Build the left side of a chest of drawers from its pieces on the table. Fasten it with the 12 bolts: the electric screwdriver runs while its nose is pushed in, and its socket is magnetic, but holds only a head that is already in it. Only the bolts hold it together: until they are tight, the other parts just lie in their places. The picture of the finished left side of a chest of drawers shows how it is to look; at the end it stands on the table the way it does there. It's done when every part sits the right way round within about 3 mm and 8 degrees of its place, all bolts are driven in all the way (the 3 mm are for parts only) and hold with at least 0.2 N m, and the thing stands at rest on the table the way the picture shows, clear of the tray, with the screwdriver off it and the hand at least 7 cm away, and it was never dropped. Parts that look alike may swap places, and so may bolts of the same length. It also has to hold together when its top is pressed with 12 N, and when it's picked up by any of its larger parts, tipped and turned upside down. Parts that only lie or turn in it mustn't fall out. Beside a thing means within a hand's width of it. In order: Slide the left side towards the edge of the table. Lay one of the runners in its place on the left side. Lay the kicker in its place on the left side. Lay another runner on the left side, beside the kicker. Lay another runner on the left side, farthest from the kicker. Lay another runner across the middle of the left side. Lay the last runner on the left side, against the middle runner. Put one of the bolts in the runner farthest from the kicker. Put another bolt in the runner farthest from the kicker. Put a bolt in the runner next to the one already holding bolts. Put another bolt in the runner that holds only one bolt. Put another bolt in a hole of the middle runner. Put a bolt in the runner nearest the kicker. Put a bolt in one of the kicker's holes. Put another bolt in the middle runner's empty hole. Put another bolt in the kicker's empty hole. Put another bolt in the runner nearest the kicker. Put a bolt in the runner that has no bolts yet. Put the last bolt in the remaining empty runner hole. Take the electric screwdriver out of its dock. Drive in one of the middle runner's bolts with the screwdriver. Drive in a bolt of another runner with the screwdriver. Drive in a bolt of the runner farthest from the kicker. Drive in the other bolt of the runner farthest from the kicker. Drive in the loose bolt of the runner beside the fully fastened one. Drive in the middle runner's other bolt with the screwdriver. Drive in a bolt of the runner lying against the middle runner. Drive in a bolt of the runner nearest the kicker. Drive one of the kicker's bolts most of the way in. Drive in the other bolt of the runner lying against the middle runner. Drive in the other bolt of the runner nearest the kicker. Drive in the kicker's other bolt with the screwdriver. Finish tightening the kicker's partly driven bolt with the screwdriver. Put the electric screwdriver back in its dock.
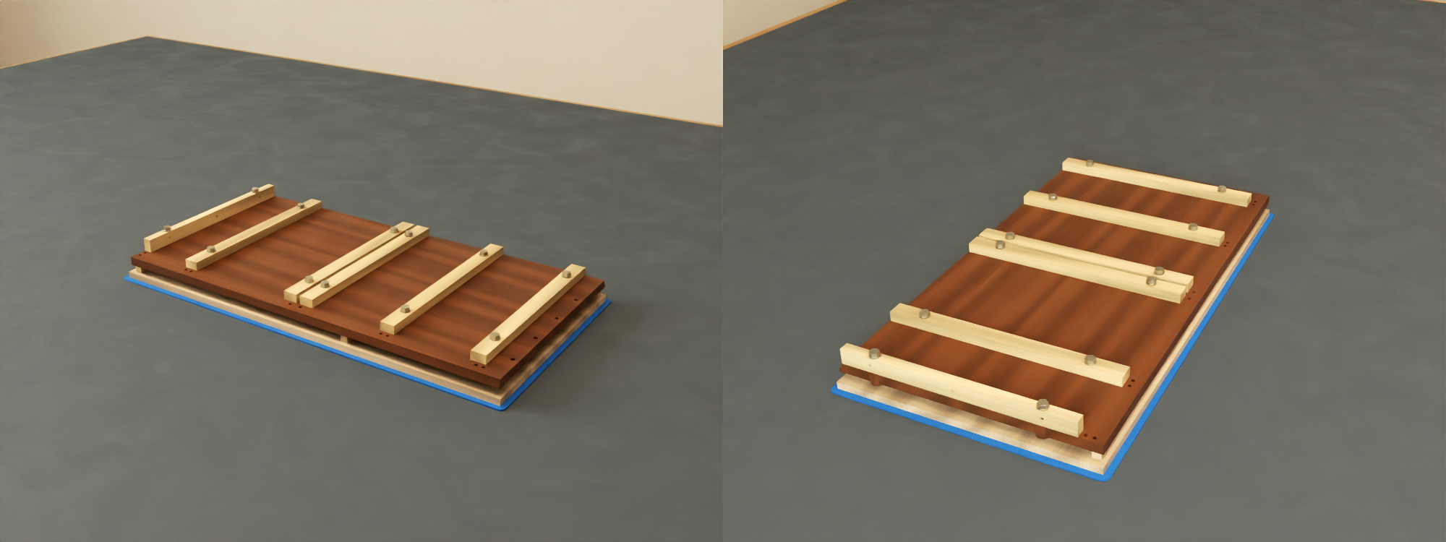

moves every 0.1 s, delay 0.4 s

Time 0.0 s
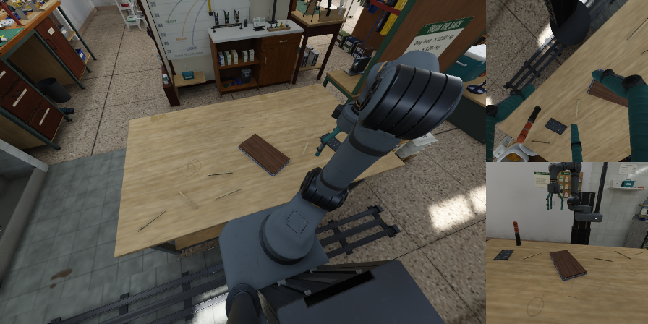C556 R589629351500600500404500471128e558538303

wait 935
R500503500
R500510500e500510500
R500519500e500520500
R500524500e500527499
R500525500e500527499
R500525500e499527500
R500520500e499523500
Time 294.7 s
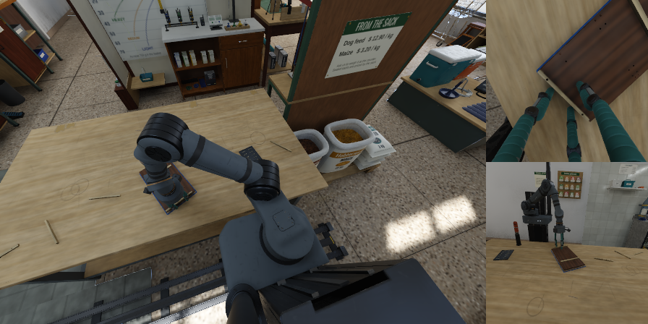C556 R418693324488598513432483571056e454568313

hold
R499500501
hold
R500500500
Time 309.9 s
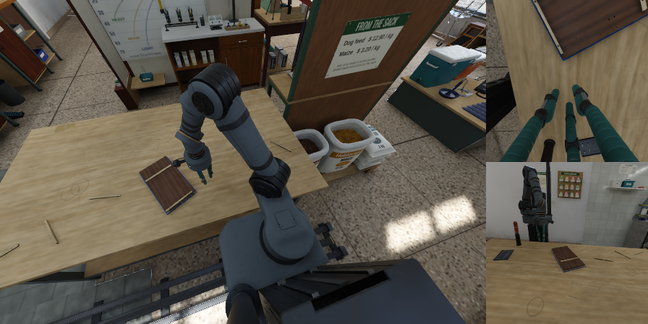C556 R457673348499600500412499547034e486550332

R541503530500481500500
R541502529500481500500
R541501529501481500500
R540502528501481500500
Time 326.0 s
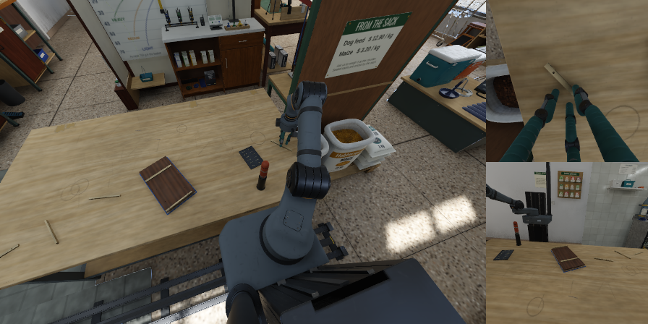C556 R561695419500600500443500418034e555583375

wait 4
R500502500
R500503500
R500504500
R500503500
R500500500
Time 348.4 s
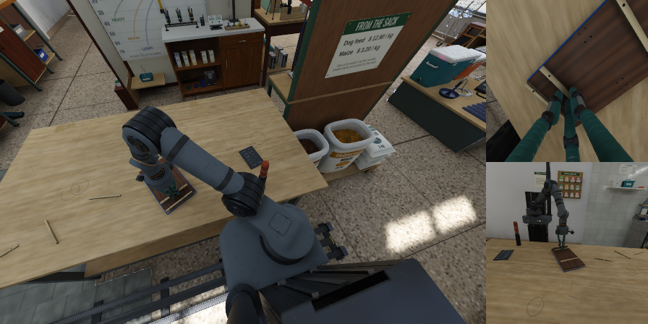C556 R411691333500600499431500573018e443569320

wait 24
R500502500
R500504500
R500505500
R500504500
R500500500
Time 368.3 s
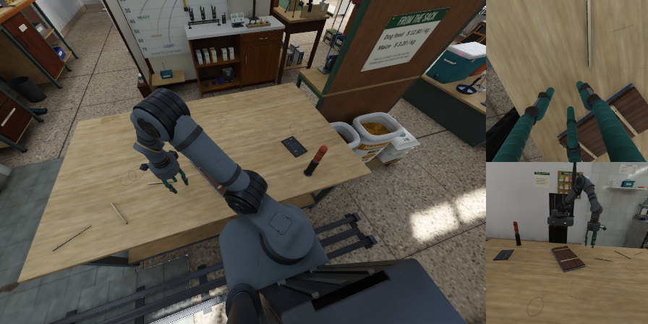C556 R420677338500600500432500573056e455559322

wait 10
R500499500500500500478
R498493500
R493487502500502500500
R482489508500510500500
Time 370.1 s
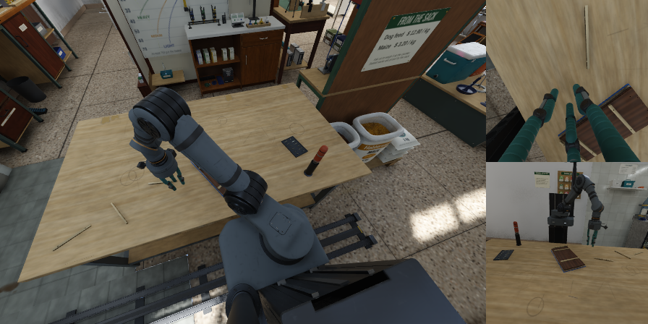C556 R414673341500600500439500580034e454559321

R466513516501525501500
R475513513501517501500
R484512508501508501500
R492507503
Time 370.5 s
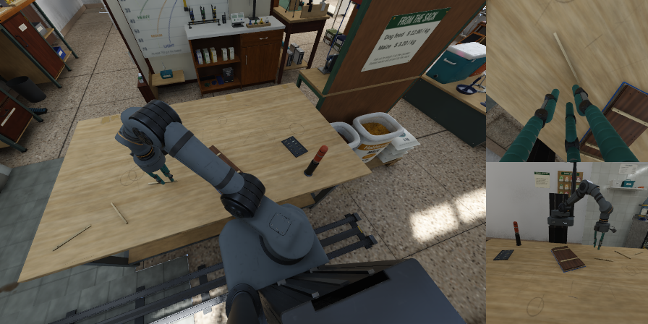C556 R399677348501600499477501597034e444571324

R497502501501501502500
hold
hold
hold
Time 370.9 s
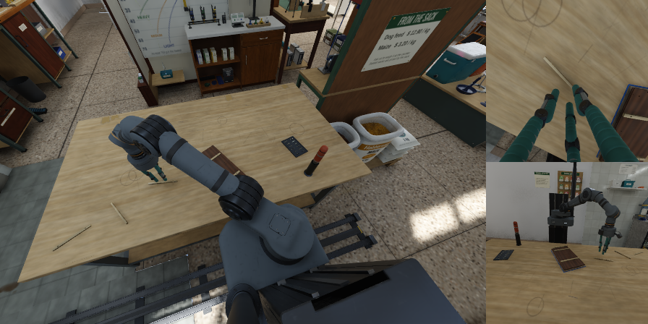C556 R393681351501600500488500599034e439580326

hold
hold
hold
hold
hold
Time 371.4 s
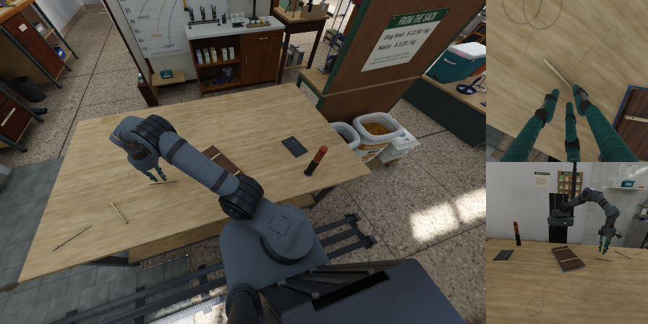C556 R393681351499600500489500599034e439579326

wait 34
R499504500
R496510498
R492519497
R490527496
R491528497
R495523499500500500500
R498514500
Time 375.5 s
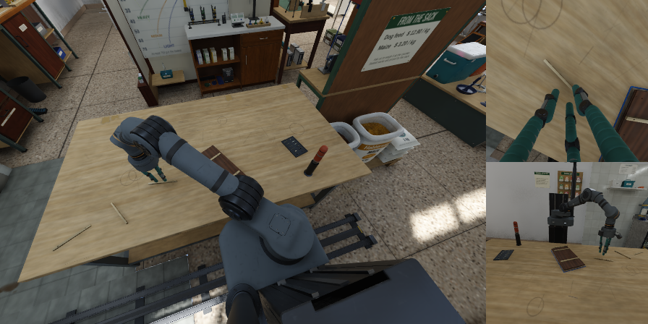C556 R392684350499600500489500599034e437583326

hold
R499501500
hold
R500500500
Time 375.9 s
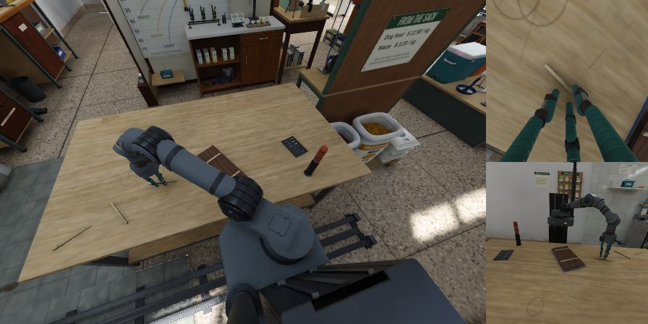C556 R389695349500600500489500599034e434592326

hold
hold
hold
hold
R500501500
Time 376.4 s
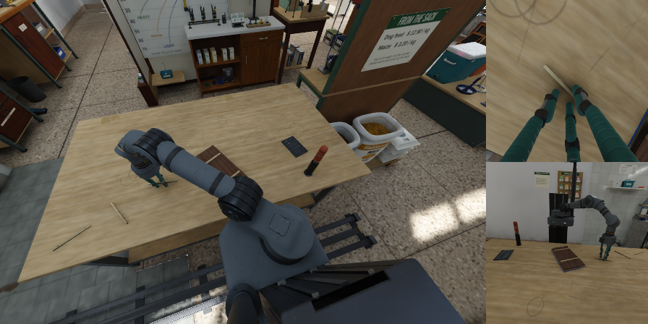C556 R389695349500600500489500599034e434591326

R500502500
R500503500
R500504500
R500504500
R500500500
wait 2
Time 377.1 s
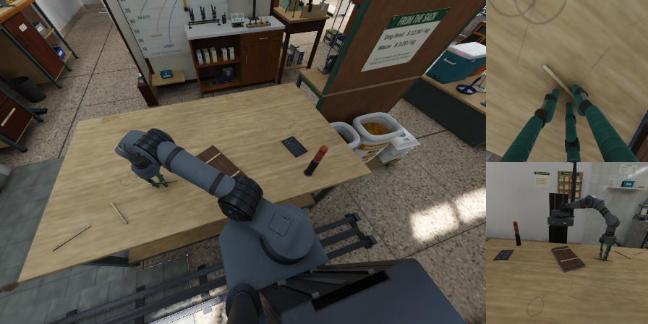C556 R389696349500600500489500599034e434592326

hold
hold
hold
hold
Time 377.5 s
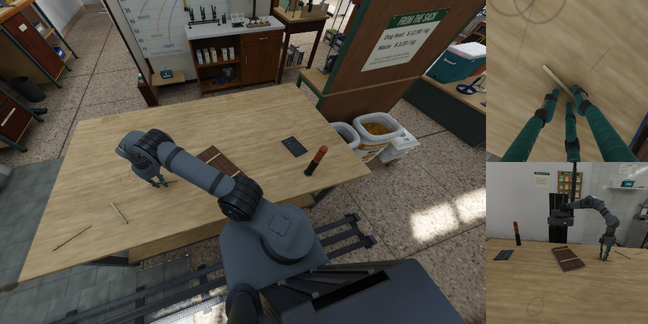C556 R389696349500600500489500599034e434592326

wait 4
R500498500
R500496499
R500496498
R500497497
R501498497
R501498497
R500498496
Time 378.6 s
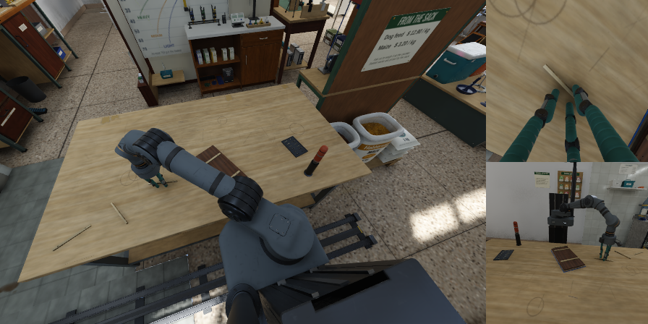C556 R389695349500600500489500599034e434591326

R500498495
R501499495
R501500495
R501500495
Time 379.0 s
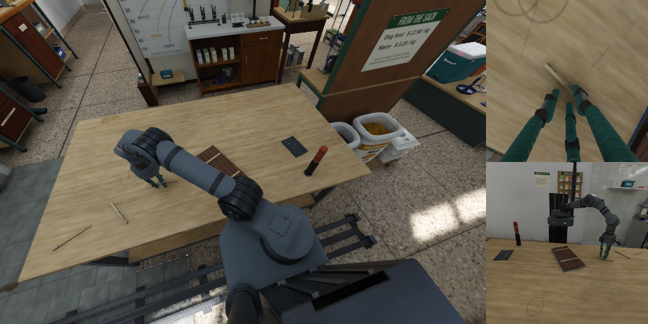C556 R389694348500600500489500599034e434590325

hold
hold
hold
hold
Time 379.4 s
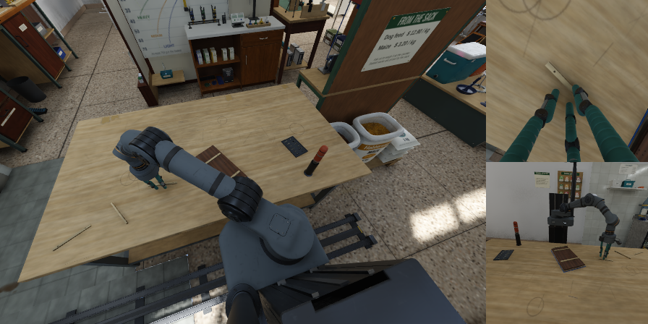C556 R389694345500600500489500599034e434588324

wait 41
R500501503
R499504508
R499505511
R499503507
hold
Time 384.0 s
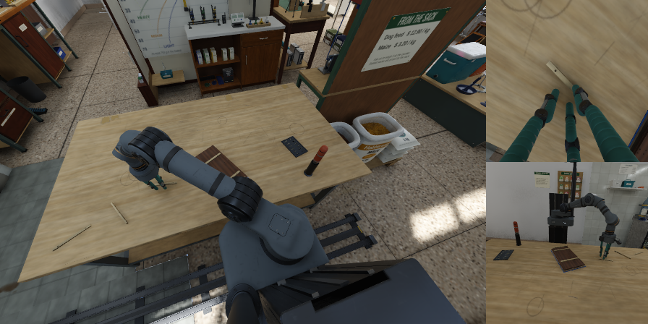C556 R389694346500600500489500599034e434588324

hold
hold
hold
hold
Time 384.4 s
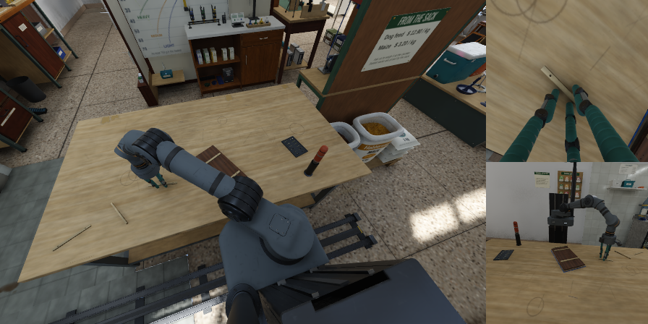C556 R389695349500600500489500599034e434591326

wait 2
R500501500
R500502500
R500503500
R500504500
R500504500
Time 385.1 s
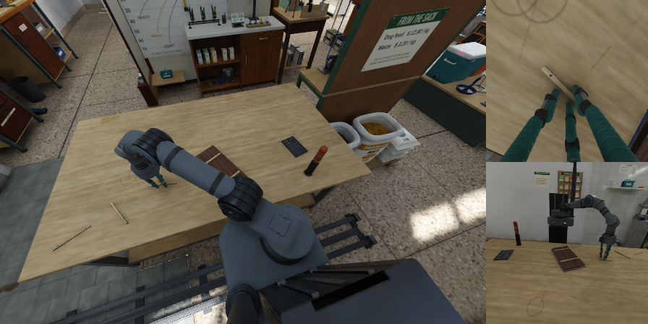C556 R389695348500600500489500599034e434591326

R500500500
hold
hold
hold
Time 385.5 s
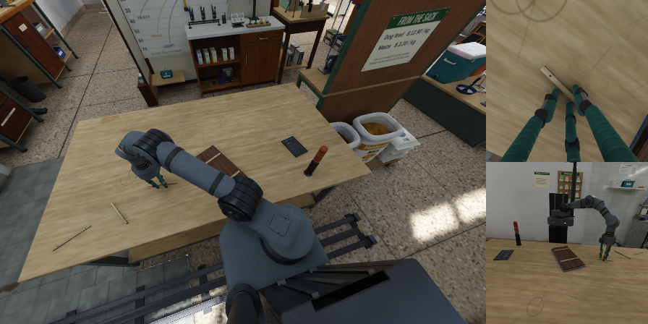C556 R389696348500600500489500599034e433592326

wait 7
R500500501500500500480
hold
hold
hold
hold
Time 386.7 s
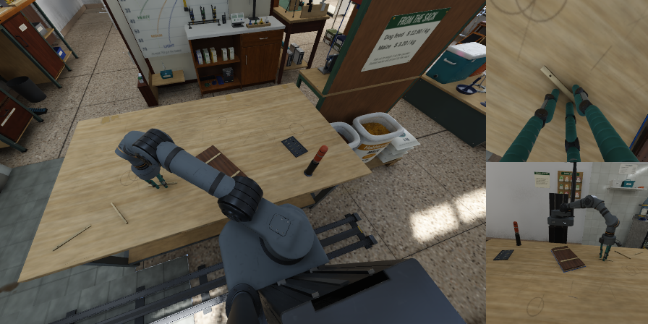C556 R389696348500600500489500599034e434592326

hold
hold
hold
hold
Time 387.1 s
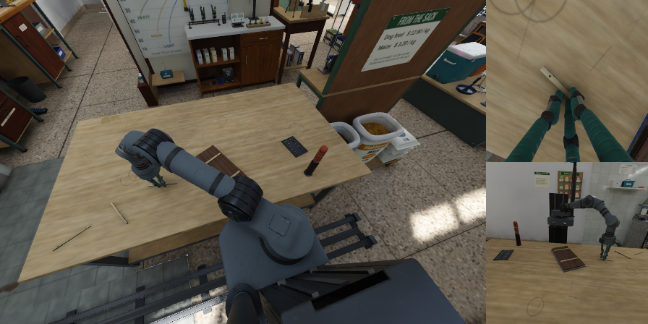C556 R389696349500600500489500599018e434592326

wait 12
R500498500
R501491501
R504483504500498500500
R510478510499490500500
R516478515499479499500
R519483519500469499500
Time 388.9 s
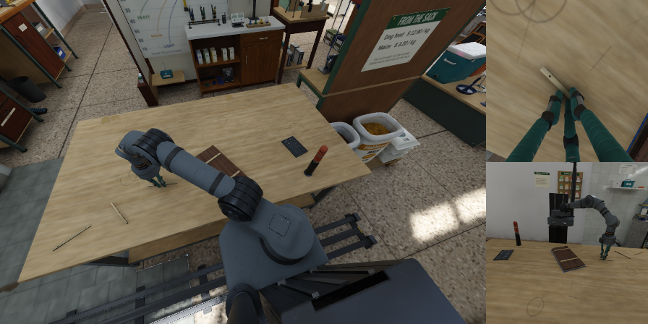C556 R389694349500600500488500599018e434590326

R519490519500463500500
R518493518499460500500
R517494518499459499500
R517496517500459500500
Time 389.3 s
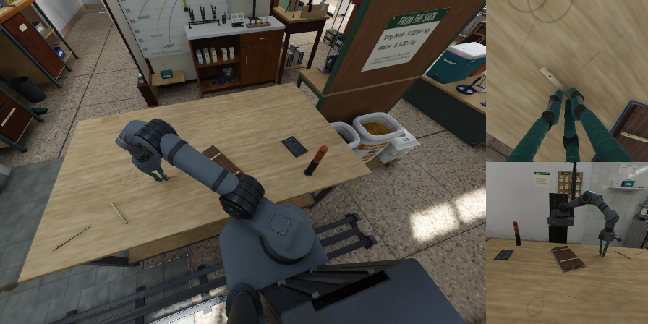C556 R395686355500600500461500592018e439583329

R517497516500459500500
R517498516500459500500
R516498516499460500500
R515499515499460500500
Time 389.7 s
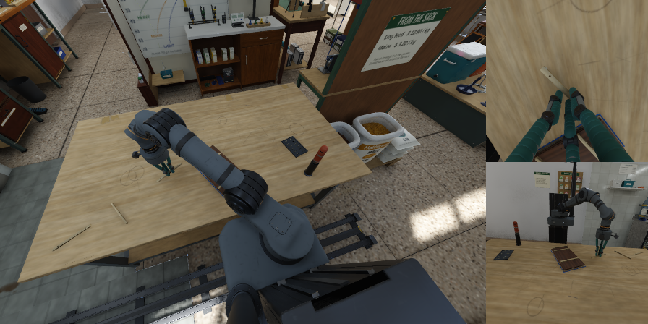C556 R403683363500600500412500547018e445580335

R515499515500459500500
R516499517500459500500
R517499518500459499500
R517500518500459499500
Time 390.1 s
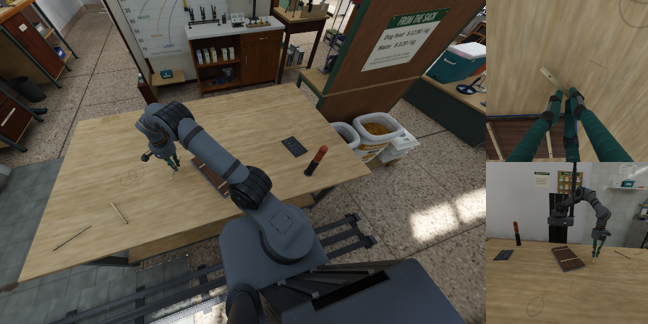C556 R409683369500600499400500497018e451578340

R516500516500459500500
R515499515499459500500
R516499516499459500500
R516500517500460500500
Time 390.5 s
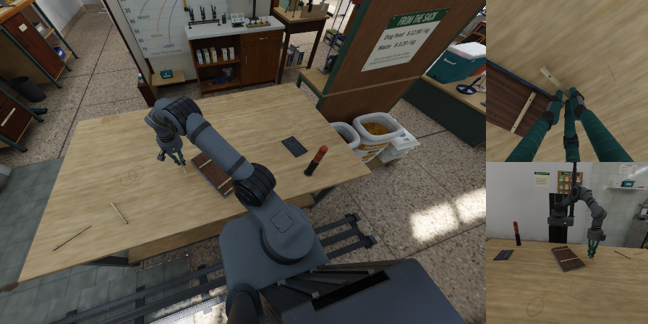C556 R416682376501600500420501440018e456578345

R516500517500459500500
R516500516500459500500
R516501516499459500500
R517502517500460500500
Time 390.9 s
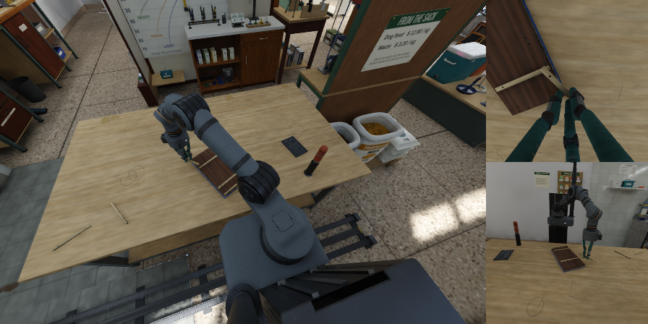C556 R423682383500600500469500405018e461578350

R517503518500460500500
R518505518500462500500
R518508518500468500500
R513512514500481500500
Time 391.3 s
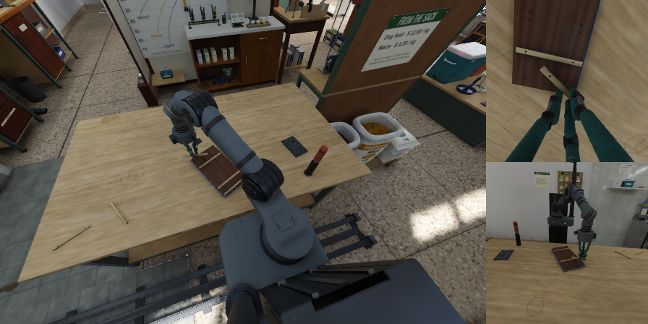C556 R430683390500600500529500404018e466579355

R509513509
R504509504
hold
hold
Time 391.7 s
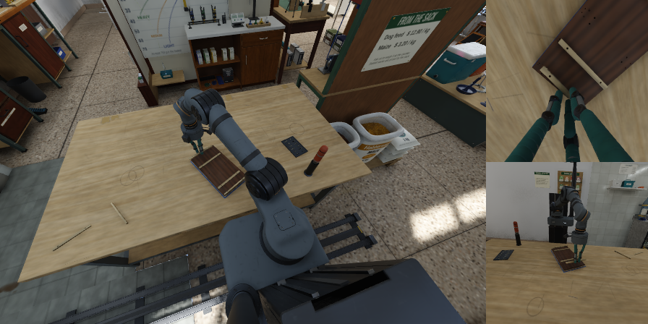C556 R437687398500600499568499427018e471583360

hold
R500500500500499500500
hold
hold
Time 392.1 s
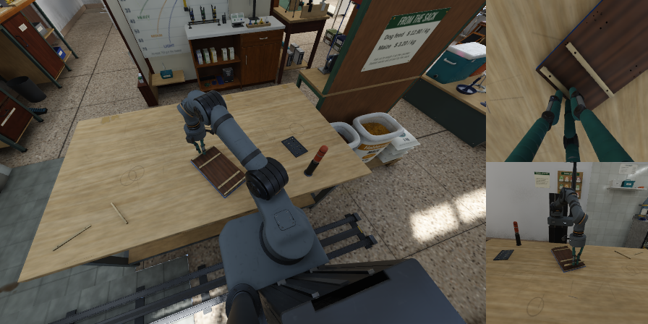C556 R438688399500600500568500427018e471584361

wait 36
R500502500
R500505500
R499506500500500501500
R499506500
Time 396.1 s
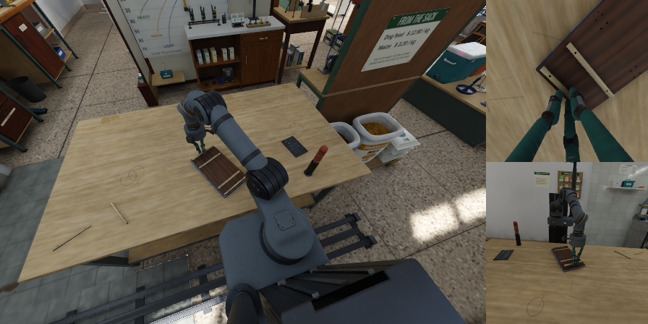C556 R438688399500600500569500427018e471584361

R500504500
hold
hold
R500500500
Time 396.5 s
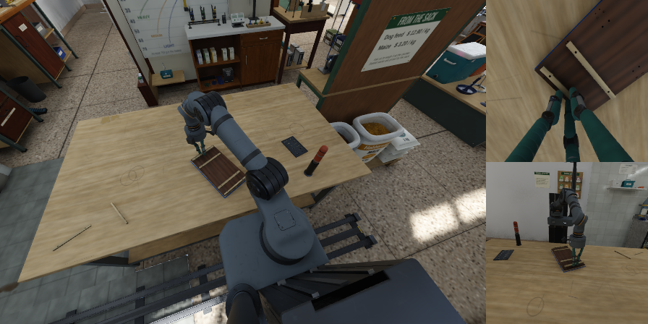C556 R438691399500600500569500427018e471585361

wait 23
R500500499500501500500
R500500498
hold
hold
hold
